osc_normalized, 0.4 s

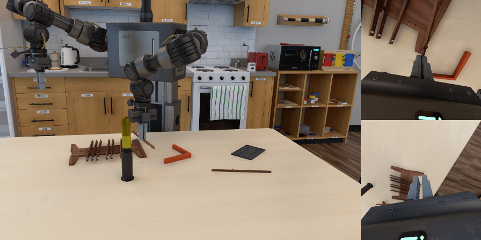R 475 -271 287, 1 0 -100, -43 -90 0, 8. L 360 136 89, 0 0 -100, -77 64 0, 3. Base. Camera 1432 709 503, -90 -34 -27, -36 93 2

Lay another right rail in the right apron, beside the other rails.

[0.000, -0.002, -0.001, 0.000, 0.000, 0.000, 0.83, -0.147, -0.497, -0.125, -0.009, 0.007, -0.385, 1.00, 0.000, 0.000, 0.000]
